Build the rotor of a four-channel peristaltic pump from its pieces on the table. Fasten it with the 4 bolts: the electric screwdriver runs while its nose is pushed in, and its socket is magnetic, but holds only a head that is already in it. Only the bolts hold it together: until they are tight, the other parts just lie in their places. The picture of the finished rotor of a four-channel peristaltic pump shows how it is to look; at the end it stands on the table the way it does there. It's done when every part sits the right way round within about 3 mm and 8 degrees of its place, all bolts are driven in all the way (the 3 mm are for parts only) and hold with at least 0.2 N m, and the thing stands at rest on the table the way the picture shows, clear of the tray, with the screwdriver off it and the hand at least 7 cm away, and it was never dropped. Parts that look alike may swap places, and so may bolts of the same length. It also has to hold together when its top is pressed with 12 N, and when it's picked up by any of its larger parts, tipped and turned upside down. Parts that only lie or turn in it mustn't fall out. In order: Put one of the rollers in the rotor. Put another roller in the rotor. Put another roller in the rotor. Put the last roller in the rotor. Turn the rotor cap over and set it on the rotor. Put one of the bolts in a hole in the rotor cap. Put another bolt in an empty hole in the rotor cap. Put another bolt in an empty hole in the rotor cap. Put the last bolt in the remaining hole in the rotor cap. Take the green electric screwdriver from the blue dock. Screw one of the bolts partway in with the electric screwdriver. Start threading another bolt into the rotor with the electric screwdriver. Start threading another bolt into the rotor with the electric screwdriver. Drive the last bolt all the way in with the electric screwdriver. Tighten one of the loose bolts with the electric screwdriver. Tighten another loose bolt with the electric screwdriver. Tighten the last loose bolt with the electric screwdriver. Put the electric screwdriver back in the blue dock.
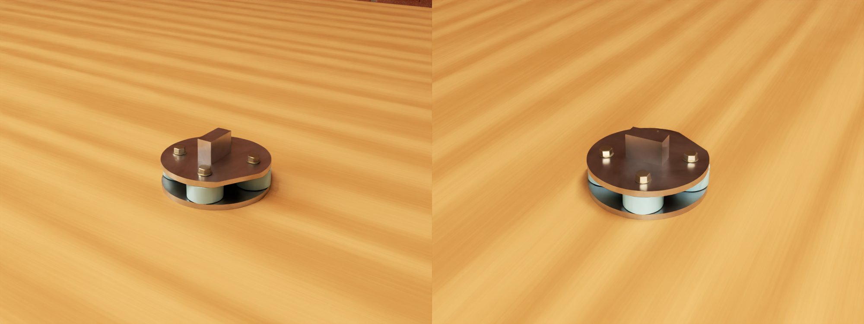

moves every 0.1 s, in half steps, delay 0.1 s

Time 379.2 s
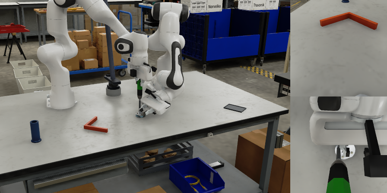C520 R494643691500600500556500417027e398527717 L499680681424539449444500583039e537549748

hold
hold
hold
hold
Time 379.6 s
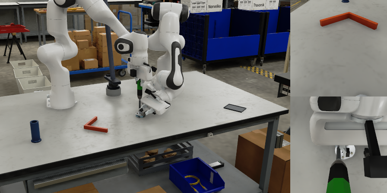C520 R494643691500600500556500417027e398527717 L498680680423539449444500583039e537549748

hold
hold
hold
hold
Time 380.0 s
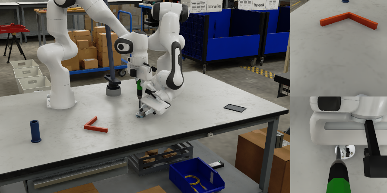C520 R494643691500600500556500417027e398527717 L498680680423539449444500583039e537549748

hold
hold
hold
hold
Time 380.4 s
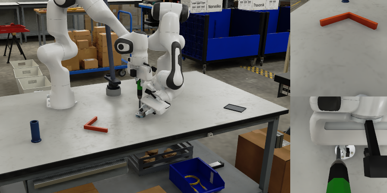C520 R494643691500600500556500417027e398527717 L498680680423539449444500583039e537549748

hold
hold
hold
hold
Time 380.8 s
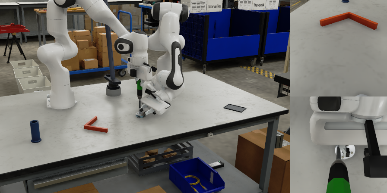C520 R494643691500600500556500417027e398527717 L498680680423539449444500583039e537549748

hold
hold
hold
hold
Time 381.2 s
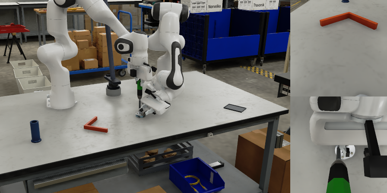C520 R494643691500600500556500417027e398527717 L498680680423539449444500583039e537549748

hold
hold
hold
hold
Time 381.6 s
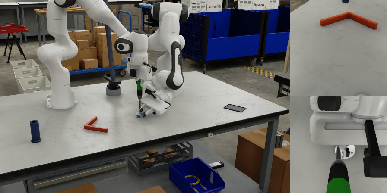C520 R494643691500600500556500417027e398527717 L498680680423539449444500583039e537549748

hold
hold
hold
hold
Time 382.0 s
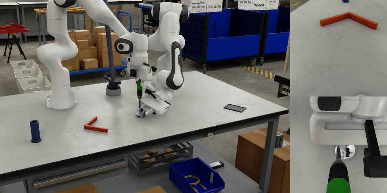C520 R494643691500600500556500417027e398527717 L498680680423539449444500583039e537549748

hold
hold
hold
hold
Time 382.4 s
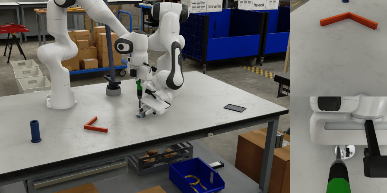C520 R494643691500600500556500417027e398527717 L498680680423539449444500583039e537549748

hold
hold
hold
hold
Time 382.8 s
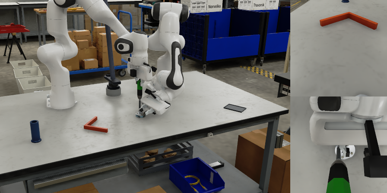C520 R494643691500600500556500417027e398527717 L498680680423539449444500583039e537549748

hold
hold
hold
hold
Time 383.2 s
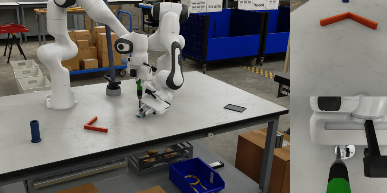C520 R494643691500600500556500417027e398527717 L498680680423539449444500583039e537549748

hold
hold
hold
hold
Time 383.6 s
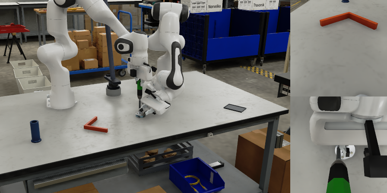C520 R494643691500600500556500417027e398527717 L498680680423539449444500583039e537549748

hold
hold
hold
R500504500
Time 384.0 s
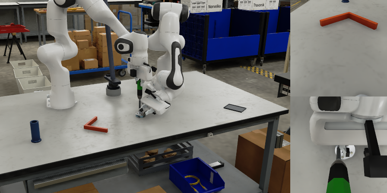C520 R494643691500600500556500417027e398527717 L498680680423539449444500583039e537549748

R498490499
R498468499
R493460488
R488462475
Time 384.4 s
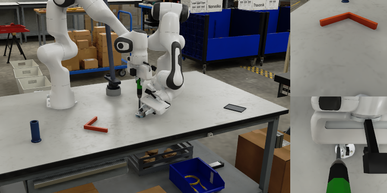C520 R494641691500600500556500417027e397527718 L498680681423539449444500583039e537549748

R484480470
R486496478499500502500
R490502486
hold
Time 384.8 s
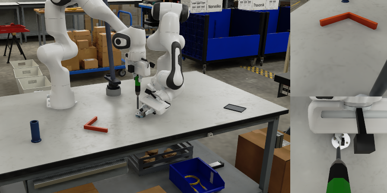C520 R491636686500600499556499417027e394526720 L498680681423539449444500583039e537549748

hold
hold
hold
hold
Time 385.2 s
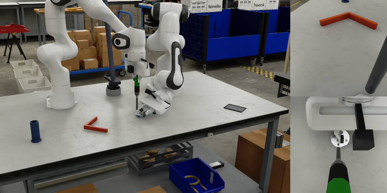C520 R490636686500600499556499417027e393526720 L498680681423539449444500583039e537549748

hold
hold
hold
hold
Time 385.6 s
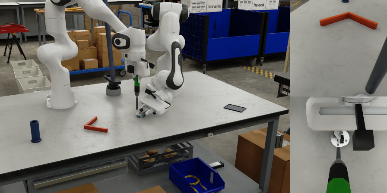C520 R490636686500600499556499417027e393526720 L498680681423539449444500583039e537549748

hold
hold
hold
hold
